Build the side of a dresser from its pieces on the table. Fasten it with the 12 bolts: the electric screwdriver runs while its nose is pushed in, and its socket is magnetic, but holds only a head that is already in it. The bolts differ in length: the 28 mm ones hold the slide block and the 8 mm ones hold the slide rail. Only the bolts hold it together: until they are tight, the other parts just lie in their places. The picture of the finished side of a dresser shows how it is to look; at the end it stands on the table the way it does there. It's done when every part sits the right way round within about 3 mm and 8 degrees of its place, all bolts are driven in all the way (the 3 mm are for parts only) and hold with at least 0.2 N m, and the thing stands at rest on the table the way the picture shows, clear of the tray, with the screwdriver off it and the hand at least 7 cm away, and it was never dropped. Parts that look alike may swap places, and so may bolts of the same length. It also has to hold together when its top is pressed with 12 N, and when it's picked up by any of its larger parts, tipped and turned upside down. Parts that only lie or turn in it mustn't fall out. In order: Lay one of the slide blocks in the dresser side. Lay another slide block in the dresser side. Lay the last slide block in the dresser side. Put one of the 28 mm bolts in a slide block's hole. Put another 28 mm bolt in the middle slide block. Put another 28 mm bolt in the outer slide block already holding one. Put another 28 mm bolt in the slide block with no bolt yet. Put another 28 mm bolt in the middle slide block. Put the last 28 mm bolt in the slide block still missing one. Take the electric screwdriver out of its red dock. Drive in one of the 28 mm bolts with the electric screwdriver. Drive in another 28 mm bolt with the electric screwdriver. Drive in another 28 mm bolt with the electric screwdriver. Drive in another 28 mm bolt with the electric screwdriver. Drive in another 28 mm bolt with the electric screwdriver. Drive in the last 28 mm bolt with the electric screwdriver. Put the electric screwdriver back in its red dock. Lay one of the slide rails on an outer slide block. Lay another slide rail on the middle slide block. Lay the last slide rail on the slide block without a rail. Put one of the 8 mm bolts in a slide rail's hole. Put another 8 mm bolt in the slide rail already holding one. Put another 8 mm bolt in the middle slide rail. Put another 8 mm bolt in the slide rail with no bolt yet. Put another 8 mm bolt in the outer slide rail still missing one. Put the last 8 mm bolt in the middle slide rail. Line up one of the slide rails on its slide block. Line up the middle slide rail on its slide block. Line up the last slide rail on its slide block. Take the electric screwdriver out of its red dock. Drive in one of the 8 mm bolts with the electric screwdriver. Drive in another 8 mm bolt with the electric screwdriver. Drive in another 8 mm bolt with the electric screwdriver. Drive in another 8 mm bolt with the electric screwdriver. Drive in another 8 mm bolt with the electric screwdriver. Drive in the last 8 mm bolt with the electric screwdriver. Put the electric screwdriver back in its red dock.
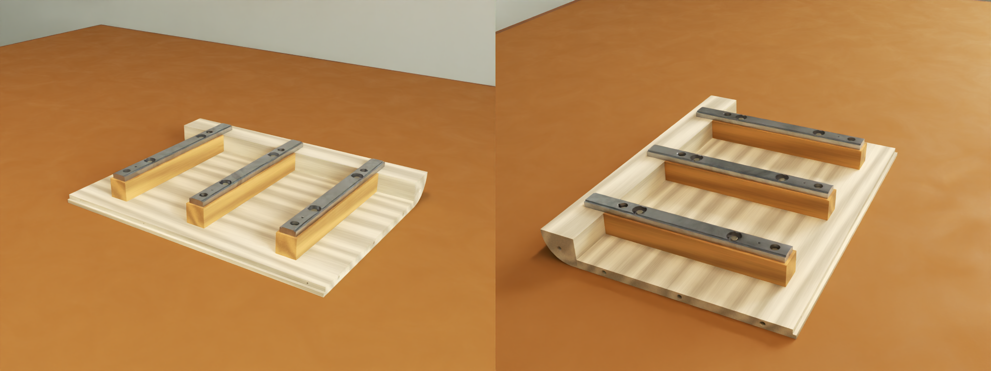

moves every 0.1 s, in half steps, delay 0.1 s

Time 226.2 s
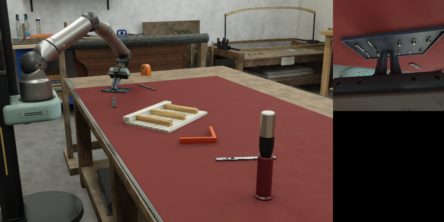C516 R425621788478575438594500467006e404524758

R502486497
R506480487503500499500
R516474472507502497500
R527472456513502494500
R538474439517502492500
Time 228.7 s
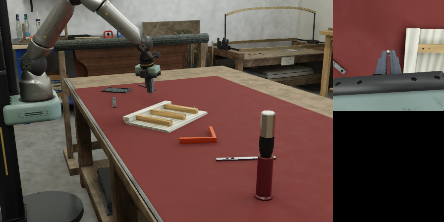C516 R485603693515596522588498452006e406493673

R553498413522506488500
R555500414523504487500
R555500414523504484500
R554502416522504486500
R552504415522504486500
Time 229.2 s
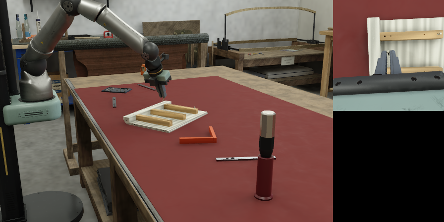C516 R500602669528587541585498447006e409505651

R553506413522504486500
R551508416522504486500
R546514427518504488500
R538516443514504490500
R524518463510504492500
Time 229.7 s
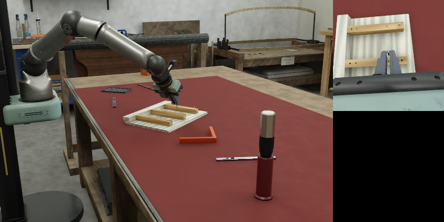C516 R513604647539574555583498444006e413525635

R513516477
R506510492
R503506499500500500500
hold
hold
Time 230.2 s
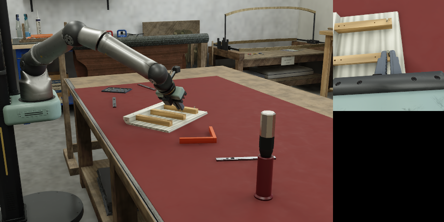C516 R516607643541571557582497443006e414529633

hold
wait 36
R500504500
R500506500
R501508498
R500508500
